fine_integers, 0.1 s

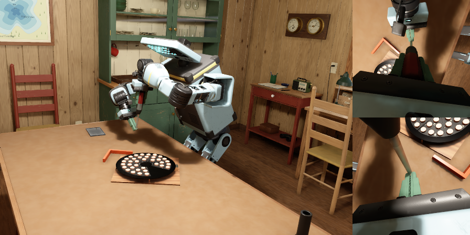R 437 6 112, -16 64 -75, 97 25 1, 2. L 427 46 282, 4 -16 -99, -100 8 -6, 32. Base. Camera 1220 1587 719, -54 -79 -29, -84 54 6
43746,631,11186,-15320,-19904,-5843,157,42698,4598,28152,20676,-22520,2224,3195,0,0,0

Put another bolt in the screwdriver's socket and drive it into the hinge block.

43717,727,11286,-15320,-19904,-5843,1557,42706,4545,28160,20648,-22487,2370,0,-1,-3,-1
